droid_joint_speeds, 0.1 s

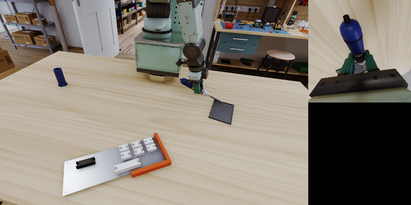R joints -15 51 27 134 -42 1 1, 201 230 828, -22 26 -94, -93 24 29, 32. Camera 897 161 1247, -77 -16 -61, -23 97 3

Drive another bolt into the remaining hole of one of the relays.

[0.06, 0.05, 0.02, -0.06, -0.02, 0.05, -0.03, 1.00]
